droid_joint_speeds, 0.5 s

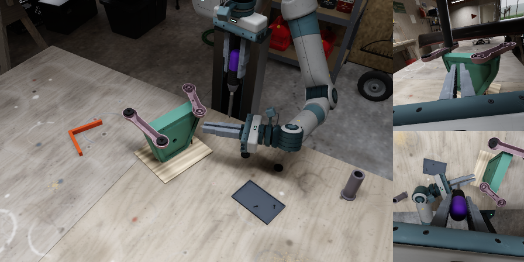R joints 109 -21 -86 61 -73 96 -88, 517 274 417, 0 0 -100, -16 -99 0, 33. L joints 4 30 3 102 -70 72 -72, 540 207 186, 29 -95 -8, -96 -29 -1, 8. Torso joints 754. Base. Camera 1257 616 976, -61 -38 -70, -53 85 0

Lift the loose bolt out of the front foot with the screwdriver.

[0.00, 0.00, 0.00, 0.00, 0.00, 0.00, 0.00, 0.82, -0.05, -0.10, 0.04, 0.01, -0.02, -0.14, -0.02, 0.93, 0.000, 0.000, 0.000, 0.000]
